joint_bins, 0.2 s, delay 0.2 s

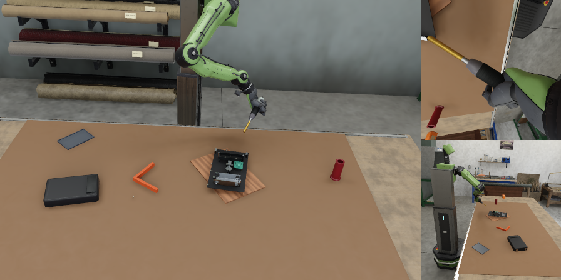R joints -47 52 122 -33 -96, 332 -373 935, 91 -33 -24, -9 41 -91, 0, tips 35 64 103, 20 38 68, 5 37 67, -9 34 61. Torso joints 837. Base. Camera 188 -2005 1953, -7 80 -60, 99 12 4

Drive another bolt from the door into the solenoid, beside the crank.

110 130 132 128 108 0 128 128 128 128 128 128 128 128 128 128 128 128 128 128 128 128
